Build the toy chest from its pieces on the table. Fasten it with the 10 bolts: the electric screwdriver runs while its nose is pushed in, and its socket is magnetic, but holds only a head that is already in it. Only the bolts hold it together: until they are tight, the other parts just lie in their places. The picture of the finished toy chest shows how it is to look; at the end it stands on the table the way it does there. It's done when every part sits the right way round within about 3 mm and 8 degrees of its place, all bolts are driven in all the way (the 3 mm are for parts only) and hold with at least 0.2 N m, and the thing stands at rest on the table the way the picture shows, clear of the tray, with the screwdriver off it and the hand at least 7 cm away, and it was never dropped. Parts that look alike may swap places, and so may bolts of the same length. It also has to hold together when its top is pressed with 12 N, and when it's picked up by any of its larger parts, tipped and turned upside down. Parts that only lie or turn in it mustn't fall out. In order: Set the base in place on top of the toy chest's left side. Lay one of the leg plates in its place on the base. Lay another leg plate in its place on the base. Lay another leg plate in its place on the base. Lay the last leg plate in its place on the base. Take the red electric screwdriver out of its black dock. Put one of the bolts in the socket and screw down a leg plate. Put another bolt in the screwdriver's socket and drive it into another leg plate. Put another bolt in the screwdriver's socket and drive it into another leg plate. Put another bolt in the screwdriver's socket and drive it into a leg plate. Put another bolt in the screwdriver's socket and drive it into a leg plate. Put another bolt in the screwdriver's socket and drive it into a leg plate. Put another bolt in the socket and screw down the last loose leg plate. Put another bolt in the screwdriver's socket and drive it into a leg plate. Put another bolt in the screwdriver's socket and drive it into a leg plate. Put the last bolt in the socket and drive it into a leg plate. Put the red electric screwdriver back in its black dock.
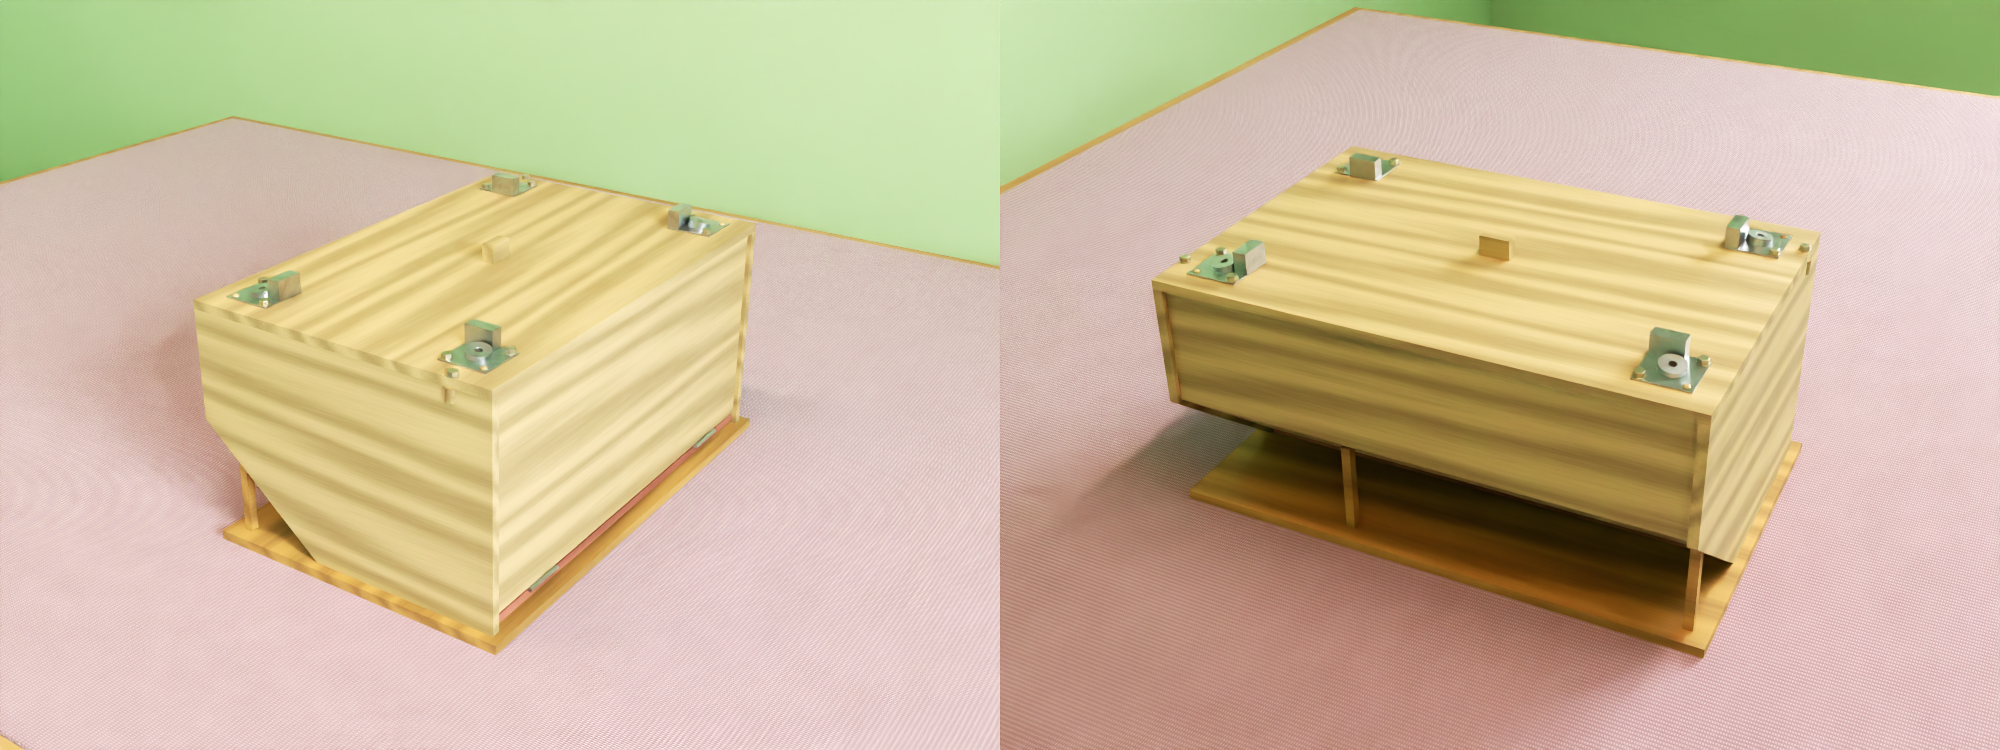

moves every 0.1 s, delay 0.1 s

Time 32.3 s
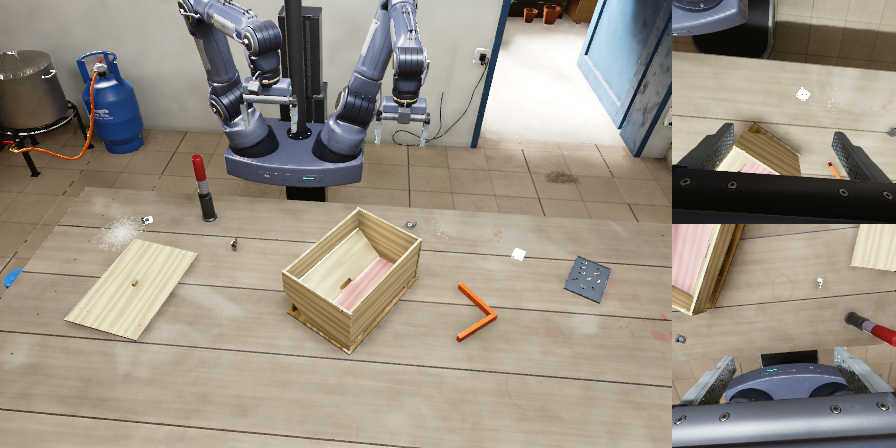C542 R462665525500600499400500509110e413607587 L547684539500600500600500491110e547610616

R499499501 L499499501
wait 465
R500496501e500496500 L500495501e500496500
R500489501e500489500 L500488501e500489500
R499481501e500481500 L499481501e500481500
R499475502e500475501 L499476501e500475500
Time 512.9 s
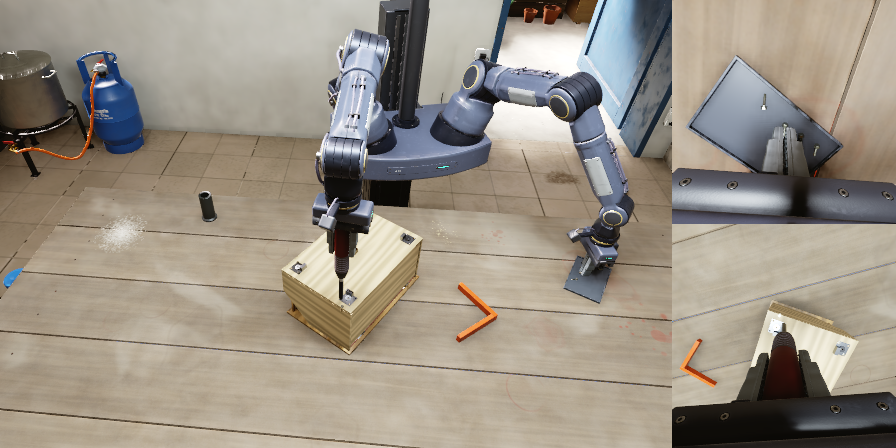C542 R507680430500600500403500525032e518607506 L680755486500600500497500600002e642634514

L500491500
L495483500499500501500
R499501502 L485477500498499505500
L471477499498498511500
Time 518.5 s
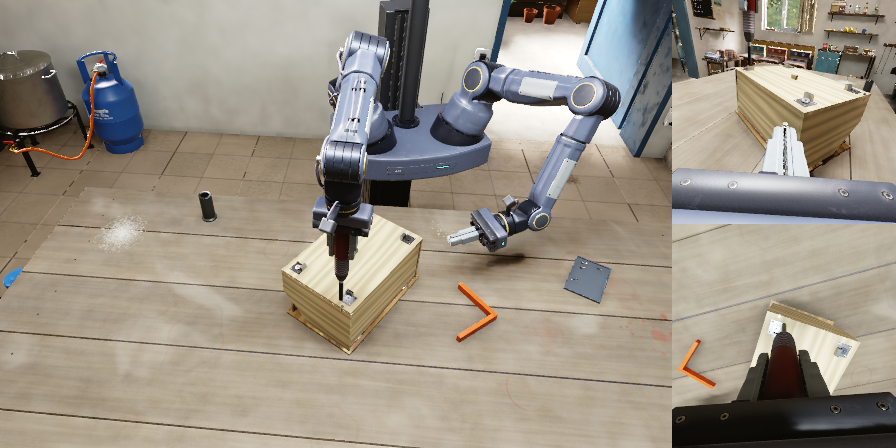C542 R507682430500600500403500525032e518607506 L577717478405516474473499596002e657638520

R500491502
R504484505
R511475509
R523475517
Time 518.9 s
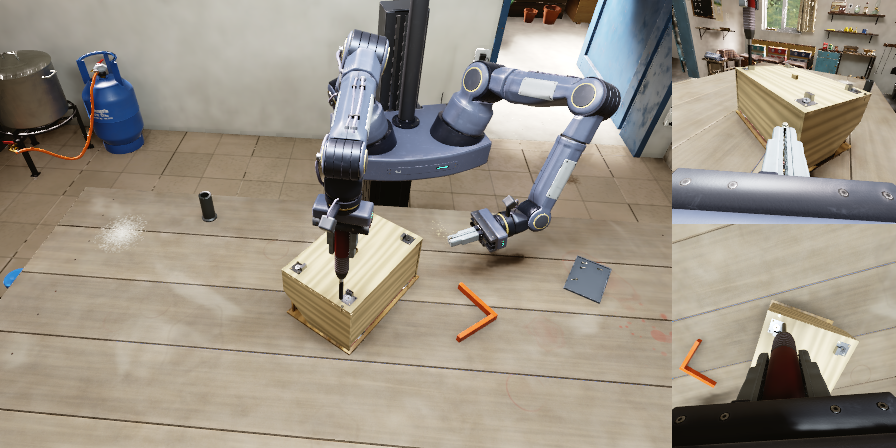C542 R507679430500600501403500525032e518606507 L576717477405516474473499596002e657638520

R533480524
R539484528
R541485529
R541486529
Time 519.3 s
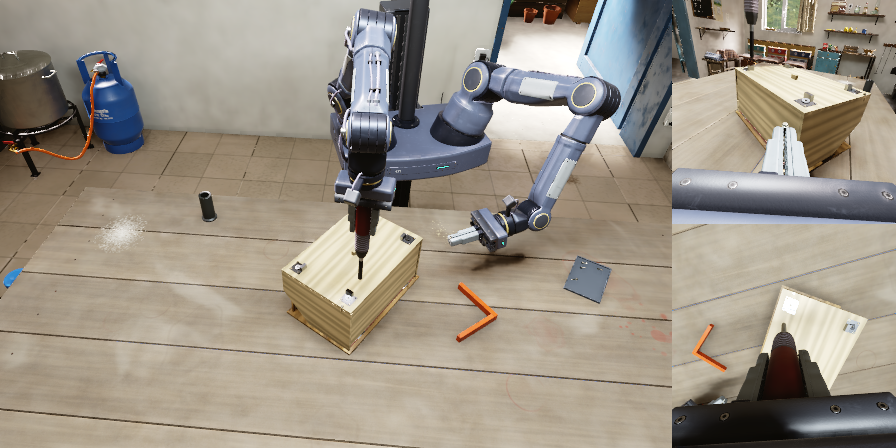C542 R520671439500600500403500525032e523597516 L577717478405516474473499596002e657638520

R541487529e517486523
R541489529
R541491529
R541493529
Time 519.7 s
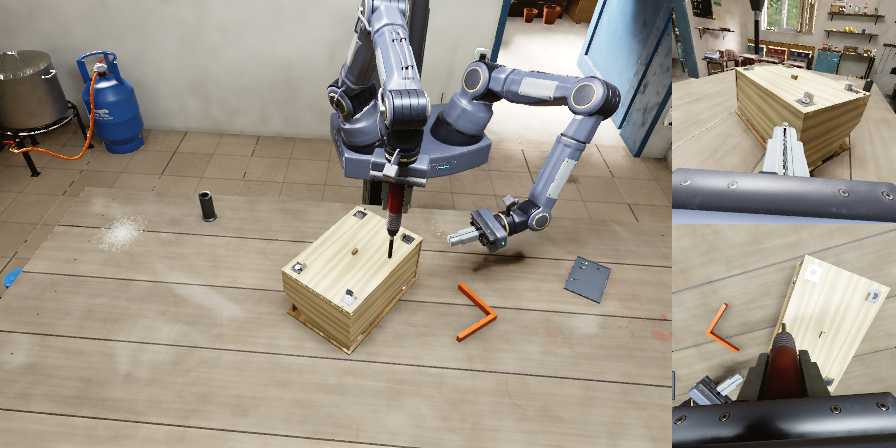C542 R537666451500600500403500525032e529590527 L577717478405516474473499596002e657638520

R542495530
R543497530
R543499530
R542500530501501500500
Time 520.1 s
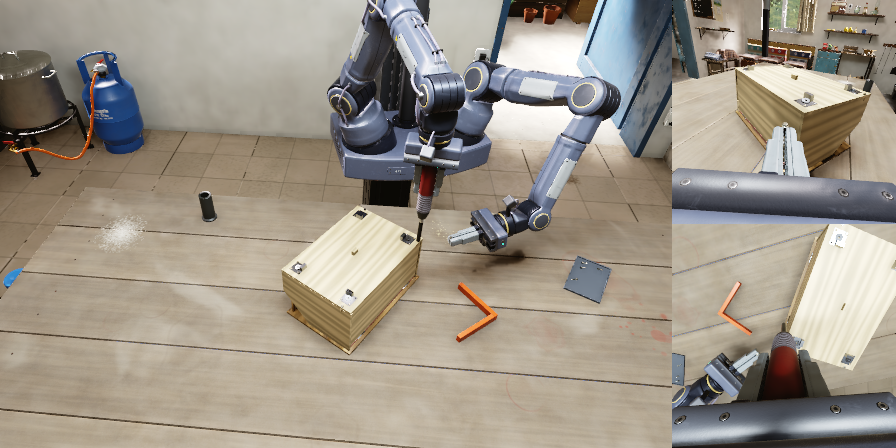C542 R555664463500600500403500525032e534587536 L577717478405516474473499596002e657638520

R540500529
R536501526
R530502522e515500512
R518505515
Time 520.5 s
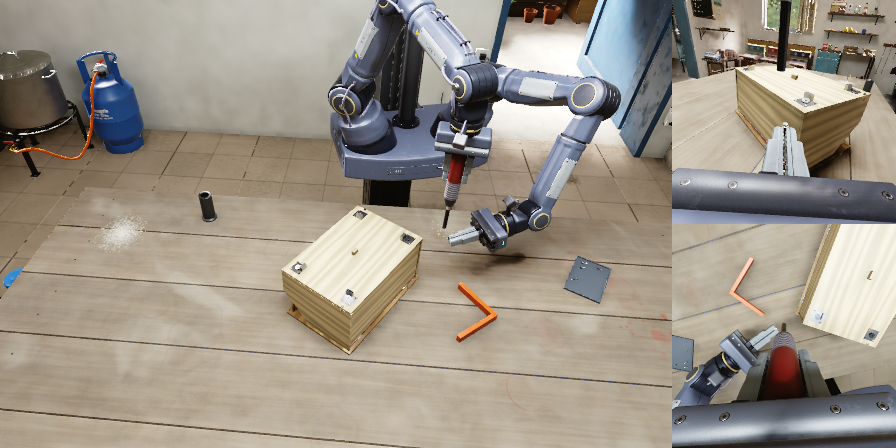C542 R572665474500600501403500526032e539586542 L577717478405516474473499596002e657638520

R507507507
R500505502
hold
hold
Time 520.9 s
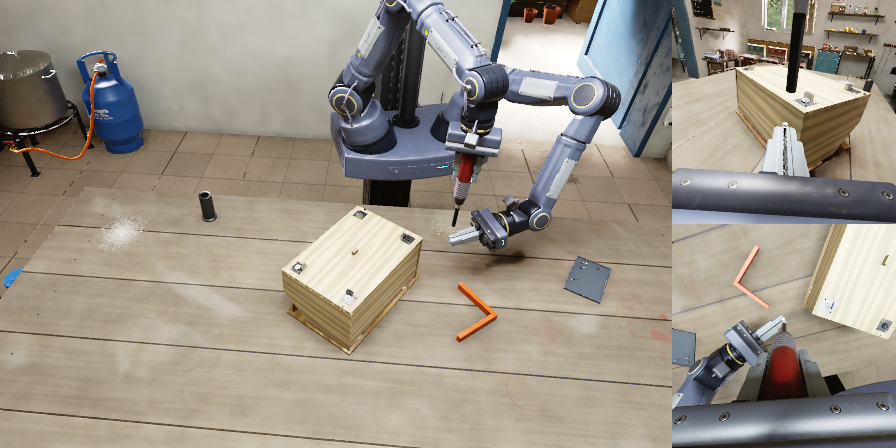C542 R577668478500600501403500526032e543586544 L577717478405516474473499596002e657638520

hold
hold
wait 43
R499501501
R499505501
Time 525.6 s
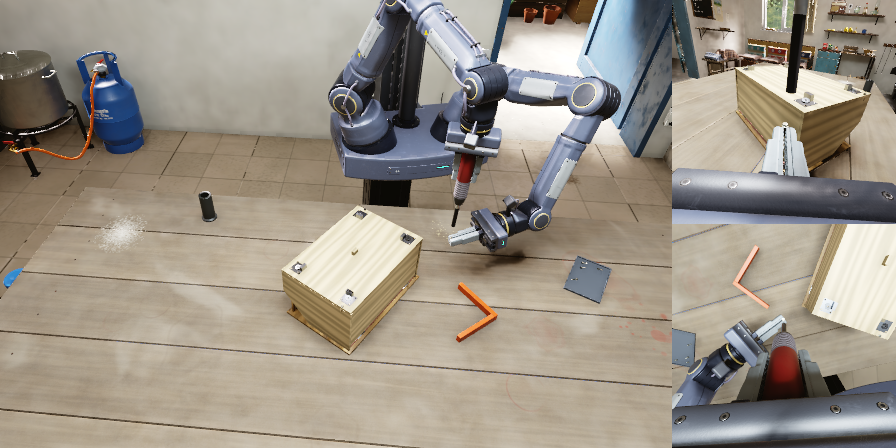C542 R577668478500600501403500526032e543586544 L577717478405516474473499596002e657638520

R500511500
R500515500
R500514500
R499509501
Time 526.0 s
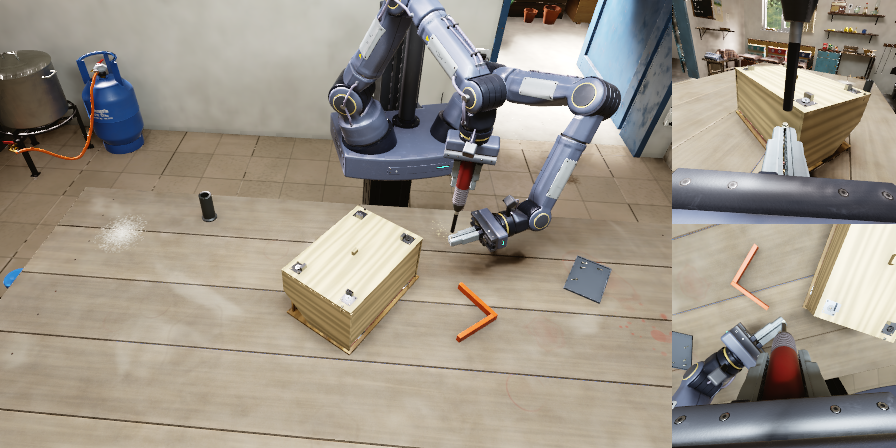C542 R577674478500600501403500526032e544587543 L577717478405516474473499596002e657638520

R499505501
R499503501
hold
hold
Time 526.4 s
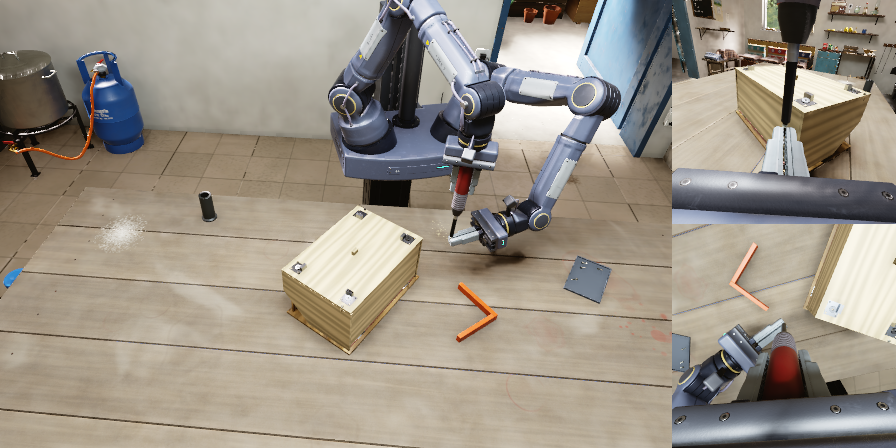C542 R577676478500600501403500526032e545587542 L577717478405516474473499596002e657638520

hold
hold
hold
hold
hold
R499499501
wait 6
R499499501
R499500501
R499501501
R499502501
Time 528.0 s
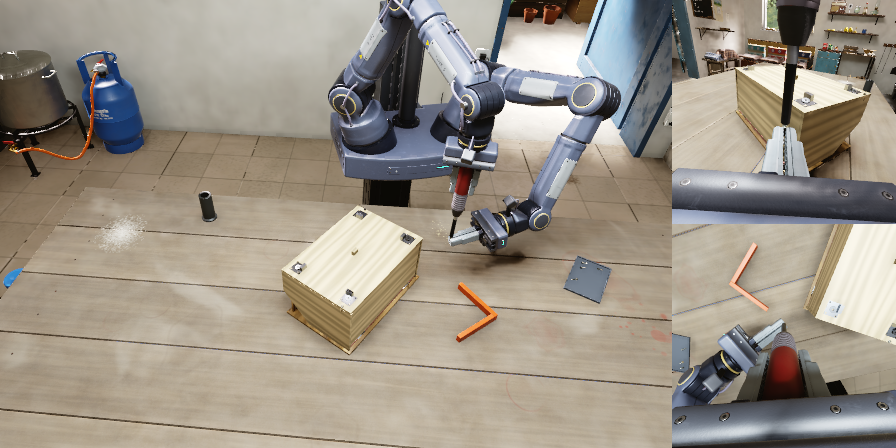C542 R577677478500600501403500526032e545588542 L577717478405516474473499596002e657638520

R499503501499500500500
R499504502 L499498501
R499505501
R499506501
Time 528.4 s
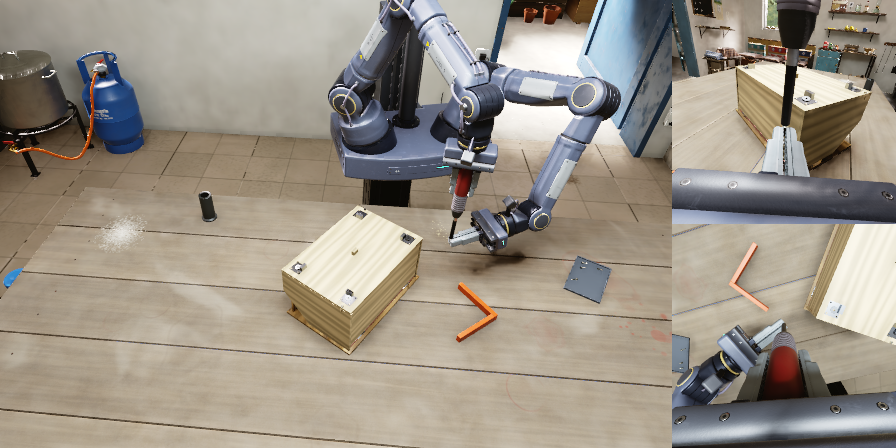C542 R577678478500600501403500526032e545588542 L577718478405517474473499596002e657638520

hold
hold
hold
hold
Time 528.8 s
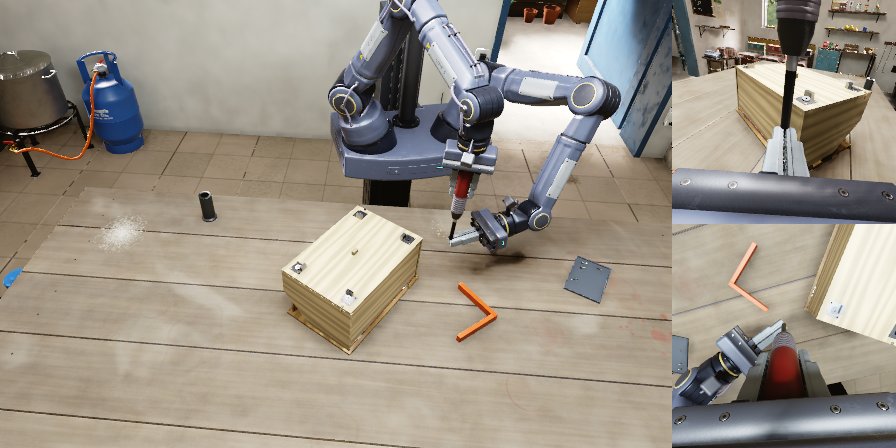C542 R577679478500600501403500525032e545588542 L577718478405517474473499596002e657638520

R499500501
R499499501
R499498501
R499498501
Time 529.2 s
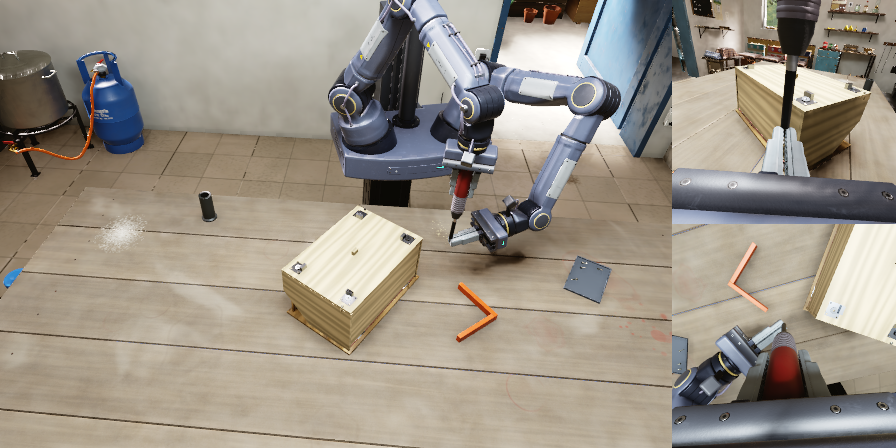C542 R577679478500600501403500525032e545588542 L577718478405517474473499596002e657638520

R499498501
hold
hold
hold
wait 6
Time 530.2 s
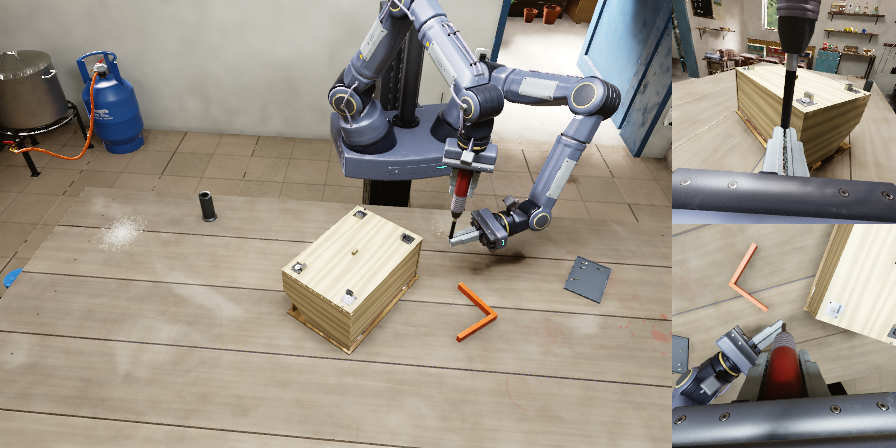C542 R577678478500600501403500526032e545588542 L577717478405516474473499596002e657638520

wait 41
L499499501500500500515
L499499501500500500512
hold
hold
R499497501 L501500501
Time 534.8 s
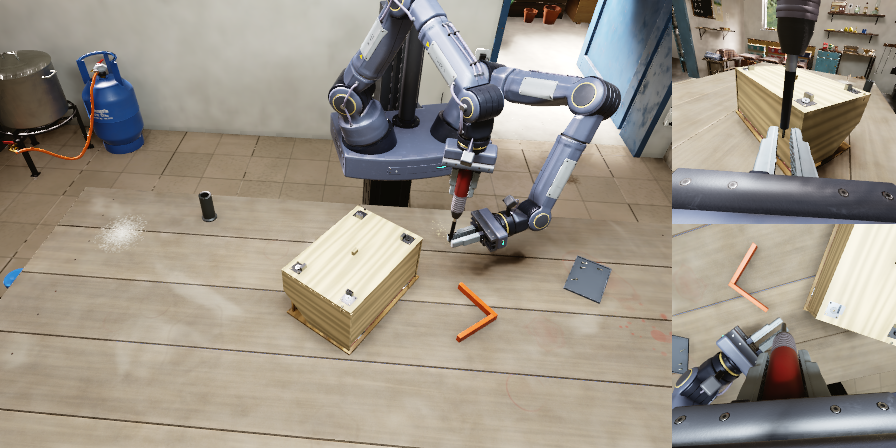C542 R577678478500600500403500526032e545588542 L577717478405516474473499596017e657638520

R499493500 L506500503
R496488498 L513501505
R487485492 L521502507
R477486485 L526502508500500499500
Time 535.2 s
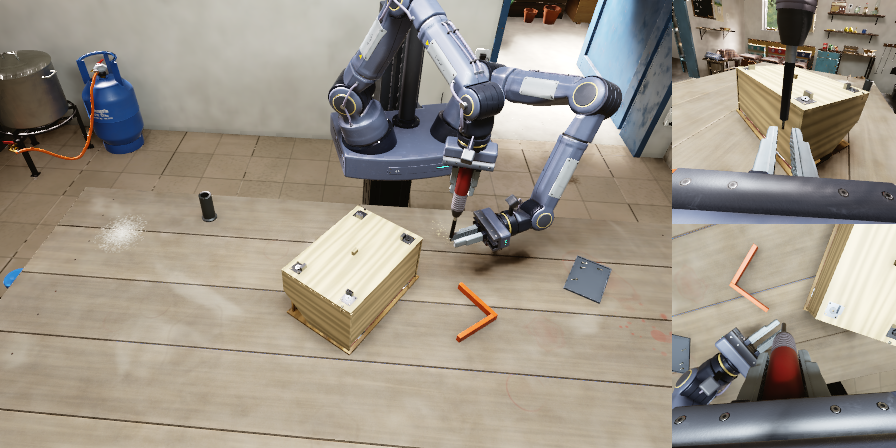C542 R577676477500600500403500526032e544587542 L580718479405516474473499596014e659638521

R468489477 L524503506500500496500
R461492472 L522505504500500492500
R460493471 L528509502500500485500
R459494472 L540512502500501478503e491469508
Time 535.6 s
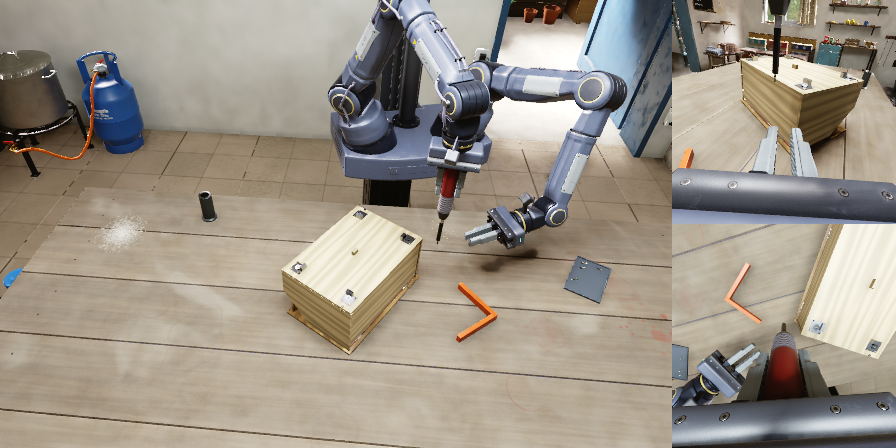C542 R565672468500600501403500526032e539587537 L590719481406521474473501596014e662635525

R460494473 L549514504501501474500
R459495472 L554515504501501472500
R460497471 L555515505501502472500
R459499470e491513475 L557515505502503471495
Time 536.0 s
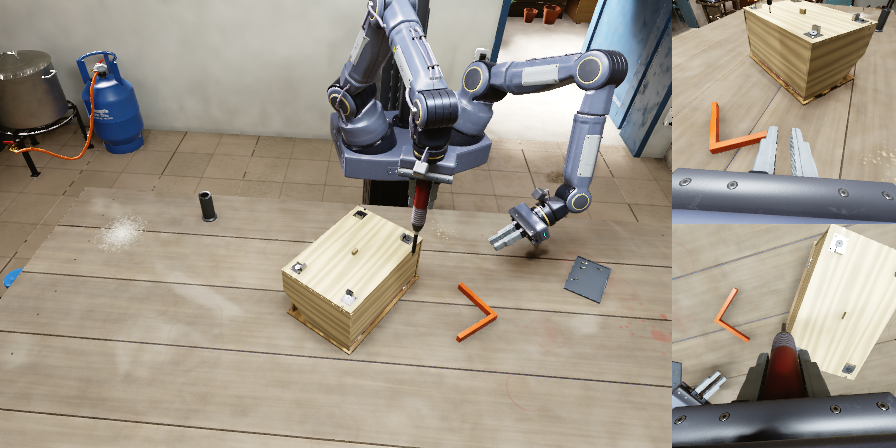C542 R548670456500600501403500525032e533590529 L609725482419553475476509597017e658622529

R461501471 L556515505502503472500
R460502471 L558514504502503471500
R461502472 L557513505502503471500
R461502472 L559512505503503471500
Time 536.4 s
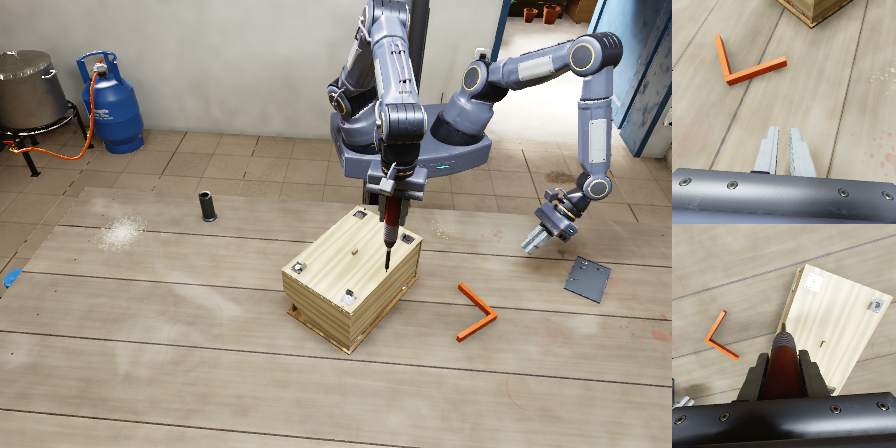C542 R531671443500600501403500525032e528595519 L634732484445581479484514598012e652614530

R467504477 L558512505504504472500
R474505482 L559513506504504471500e472505483
R485506490 L558513506504504471503
R493506496499499500500 L559513506505504471500
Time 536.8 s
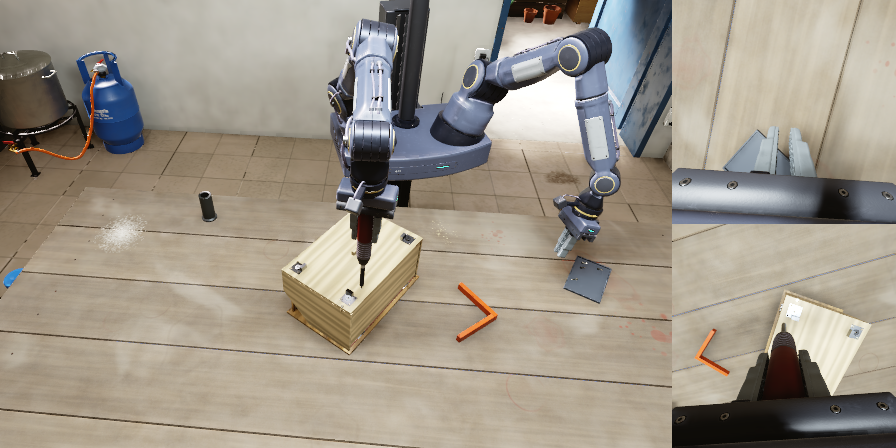C542 R517673432500600501403500526032e522603510 L659737486482597486495514599012e643613526

R498507500 L560511505506504471500
R499506501 L557510505506504473500
L549509504505504476503
L537509503504503482503
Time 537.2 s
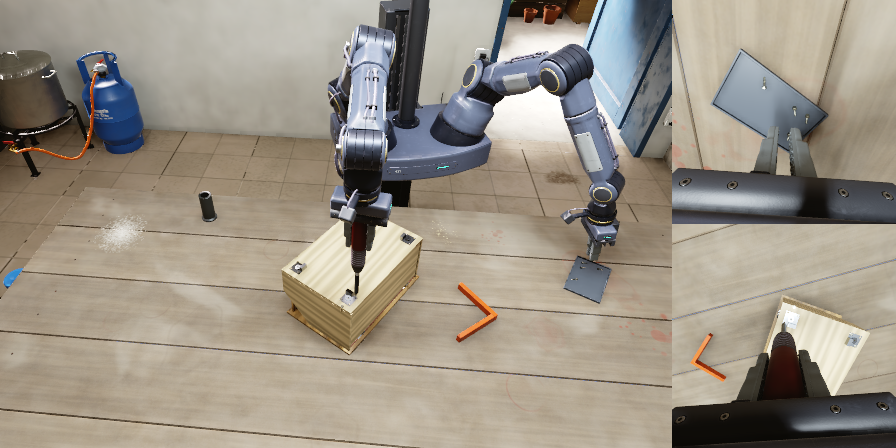C542 R515676431500600500403500525032e522605508 L684741488521598494505505600012e632621517

L522510502503502489503
L508511503501500495495
L501508502
hold
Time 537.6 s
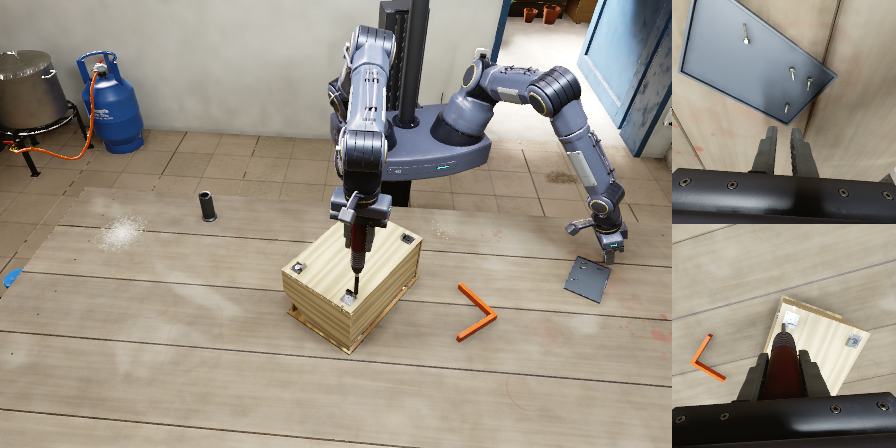C542 R515677431500600500403500525032e522605508 L694745489537593497508500600015e628630512

hold
hold
hold
hold
hold
hold
L500499501
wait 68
R500499502 L500502501500501500500
R500500502 L500506501500502500500
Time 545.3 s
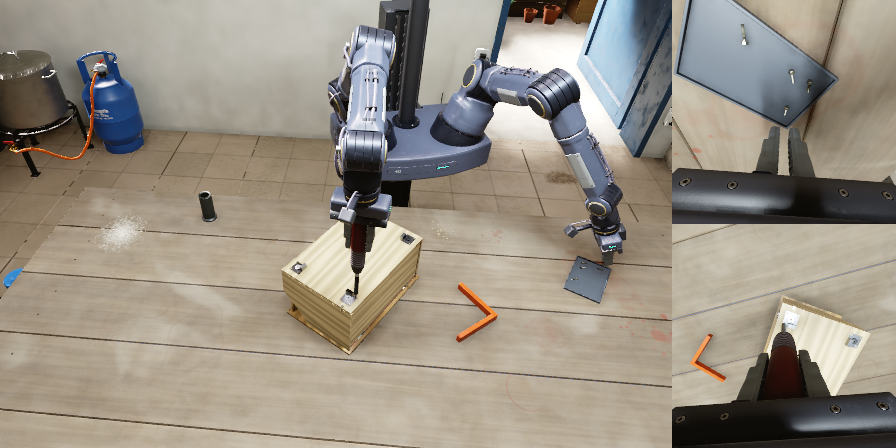C542 R515677431500600500403500525032e522605508 L694746489538593497508500600009e627630511

R500501502 L500511501500503500500
R500501502 L500514500500504500500
R500501502 L500513500
R499501501 L500509501500501500500
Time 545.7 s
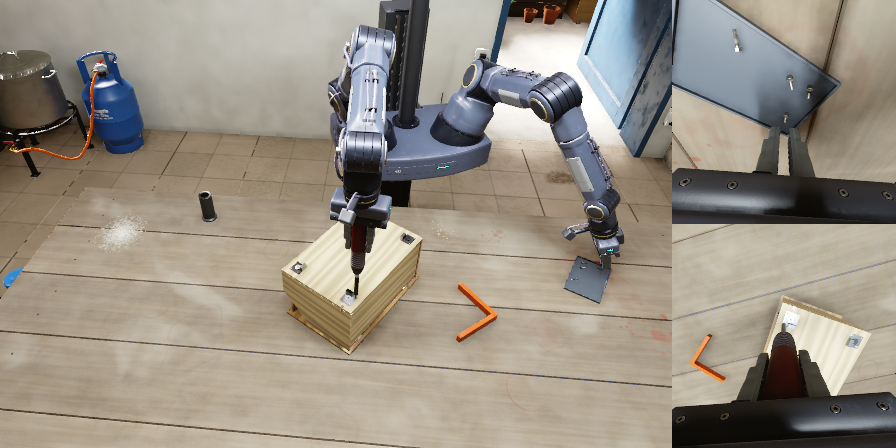C542 R515677431500600500403500525032e522605508 L694751489538593495512500599009e630633511

R499501501 L499506501
R499500500 L500504501
R500498500 L500503501500500500503
R501498501 L500501501500500500503
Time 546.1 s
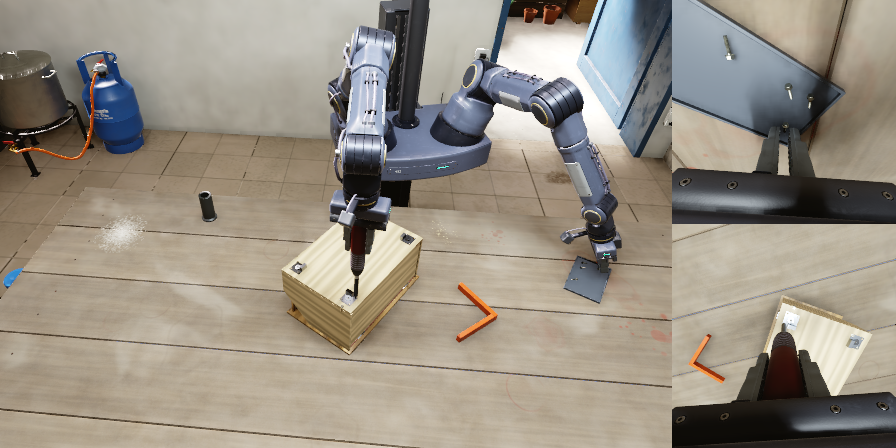C542 R515678431500600500403500525032e522605508 L694754489537593495513500599009e631636510

R501498502 L500499501500500500503
R501498503 L500499501500500500503
R500498504 L500499501500500500503
R498498503 L500499501500500500495
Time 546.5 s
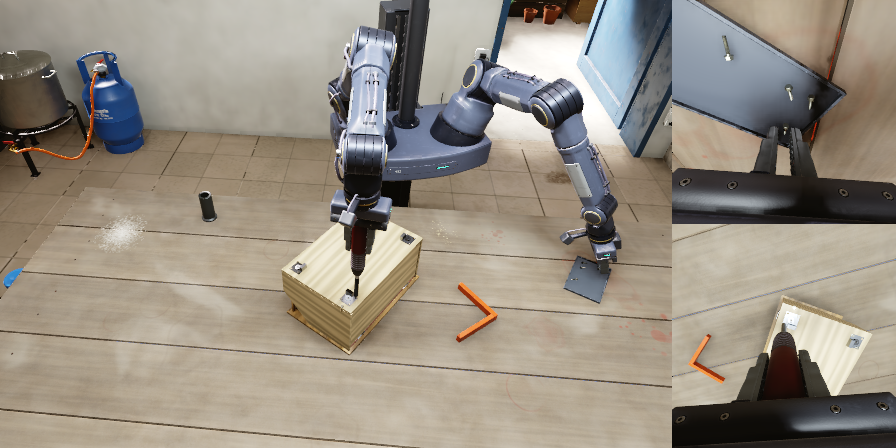C542 R515678431500600500403500525032e522605508 L694754489537593495513500599012e631636510

R497498502
R497498500
R499498499
R500499499
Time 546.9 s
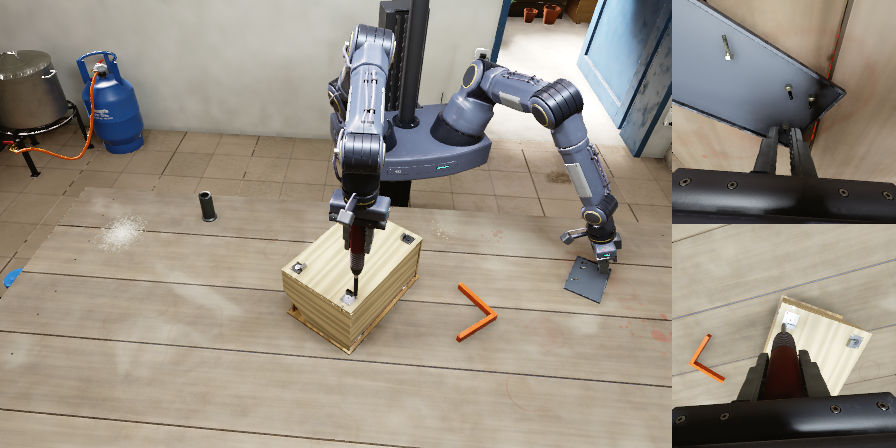C542 R515678431500600500403500525032e521605508 L694754489537593495513500599012e631636510

R501499500
R500499502
hold
hold
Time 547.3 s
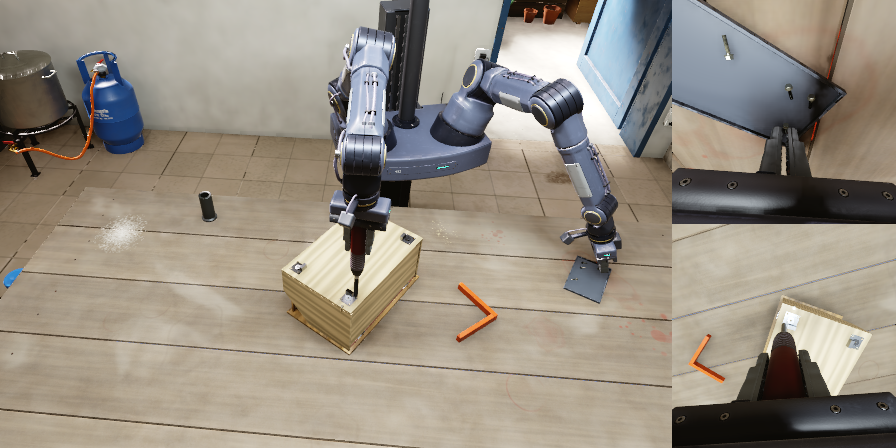C542 R515679431500600500403500525032e522605508 L694754489537593495513500599005e631636510

R500498502
hold
hold
hold
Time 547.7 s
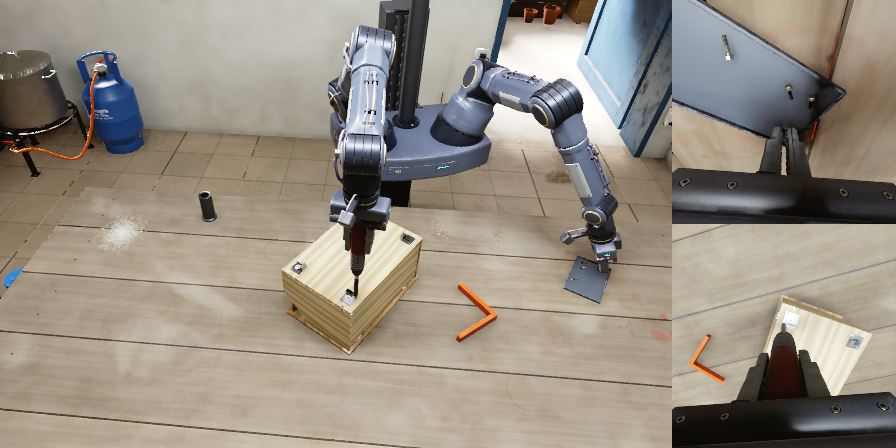C542 R515679431500600500403500525032e521605508 L694754489537593495513500599005e631636510

hold
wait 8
R500499501 L499500501500500503500
R500501501 L497500501501500509500
R500503502 L497500501502500512500
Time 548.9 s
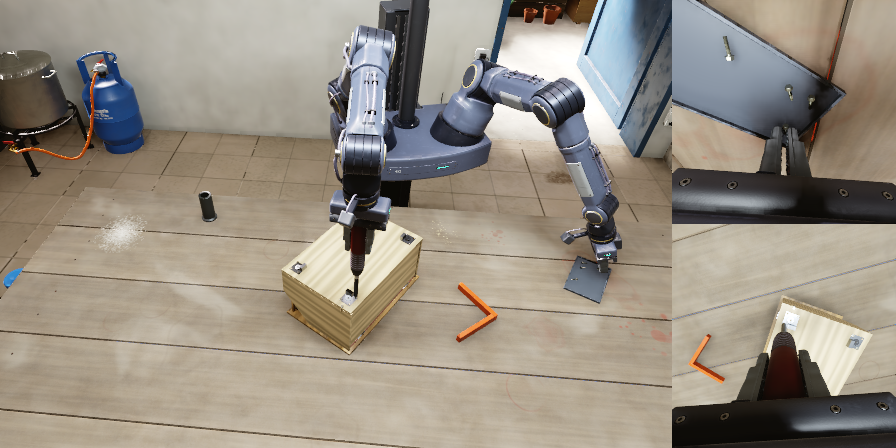C542 R515679431500600500403500525032e522605508 L694754489535594496513500599005e632636510

R500503502 L498501500502500513500
R500501501 L498501499502500513500
R500501501 L498501499501500513500
L498501499501500513500
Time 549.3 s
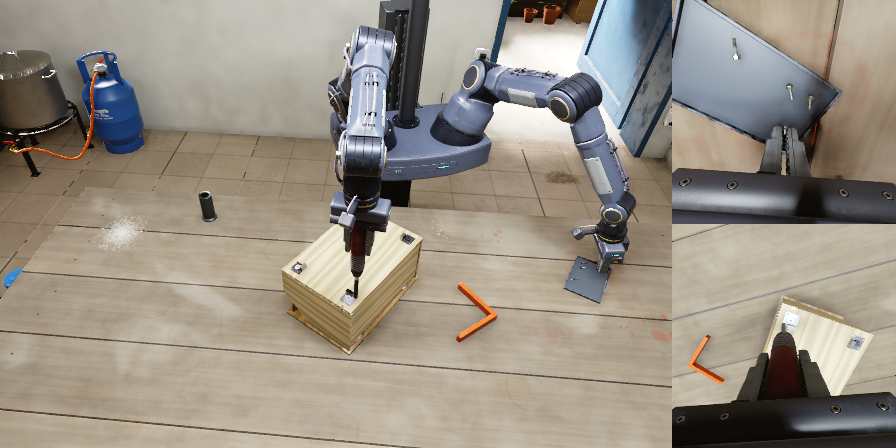C542 R515680431500600500403500525032e522605508 L693755488516599499513499599005e642634514

R499502501 L498500500501500513500
L498500500501500510500
hold
L500499500
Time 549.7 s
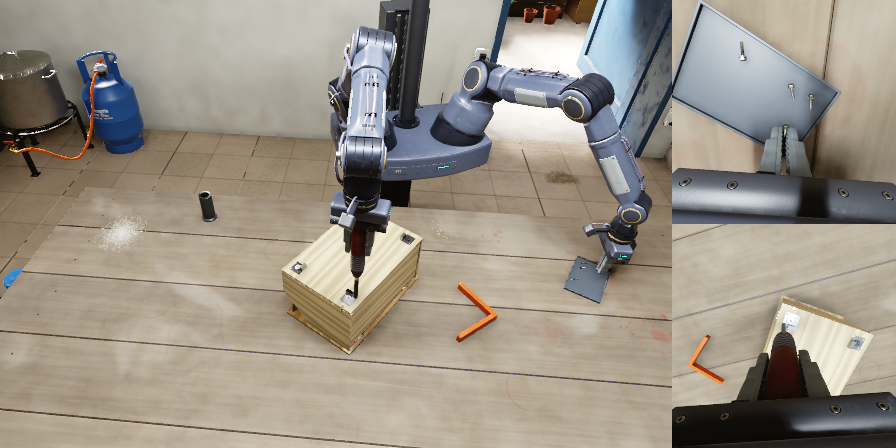C542 R515680431500600500403500525032e522605508 L693755488500600500513500599005e651636518

L502499501500500500500
R499502501
hold
L500499500500500500495
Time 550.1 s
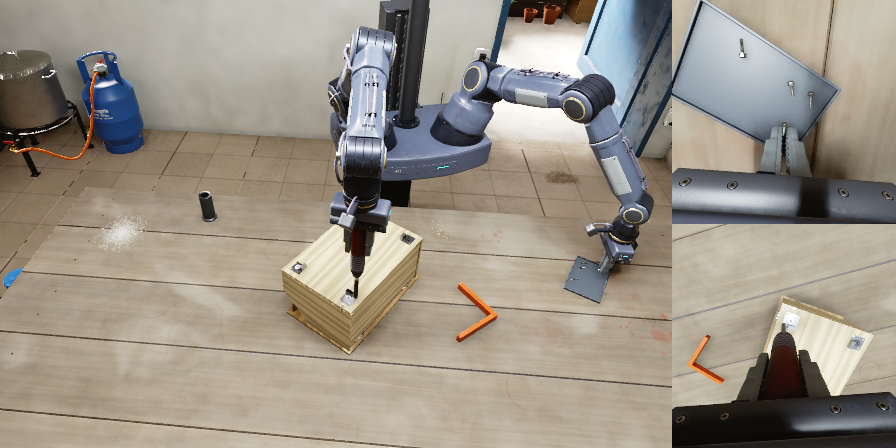C542 R515680431500600500403500525032e522605508 L693755488500600500513500599005e652637518

R499502502
hold
hold
hold
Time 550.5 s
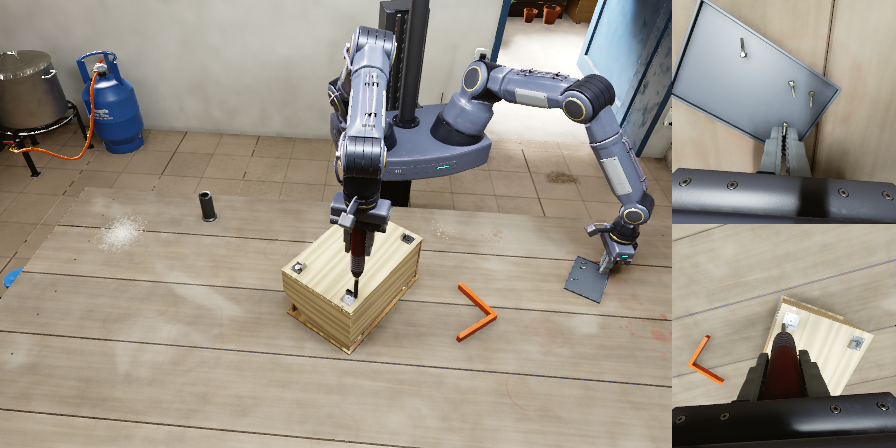C542 R515680431500600500403500525032e522605508 L693755488500600500513500599005e652637518

hold
hold
R499503501
hold
hold
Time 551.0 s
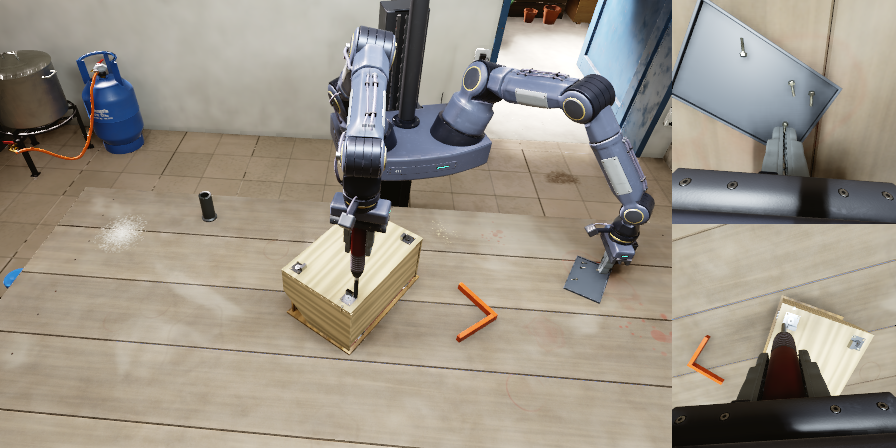C542 R515680431500600500403500525032e522605508 L693755488500600500513500599002e652637518

hold
R499503502 L499496501
L499490501
R499503501 L494483500500500502500
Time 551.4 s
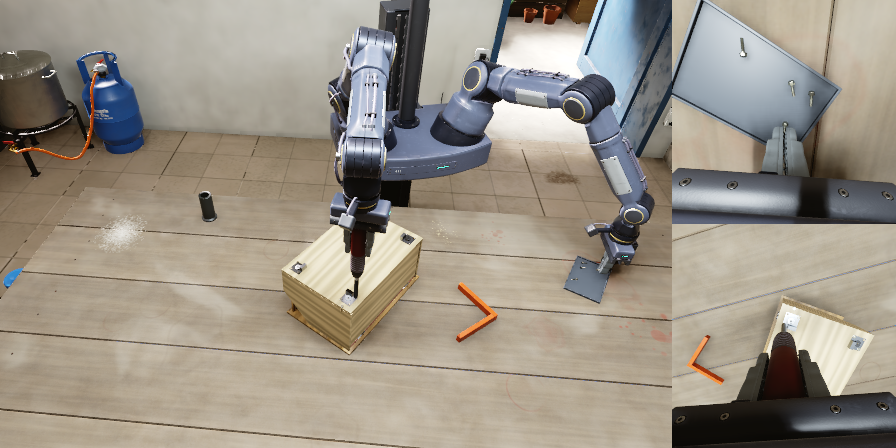C542 R515680431500600500403500525032e522605508 L693755488500600500513500599002e652636518

R499503501 L487478500499499504500
L473478498498498508500
L459482497497496513500
R499503501 L448486496496495517500
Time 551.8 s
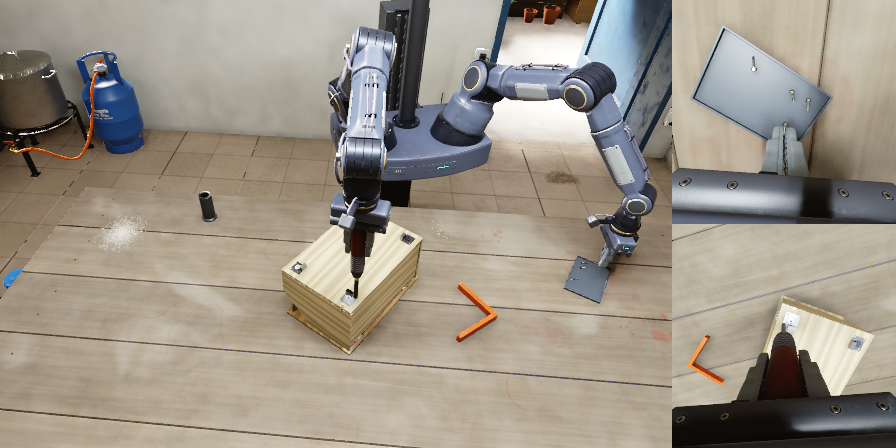C542 R515680431500600500403500525032e522605508 L688747487494600499512502599002e651629520

L446487496496495519500
L445487496497495519500e503491507
R499504502 L446488496497495519500
L445487496497495519500
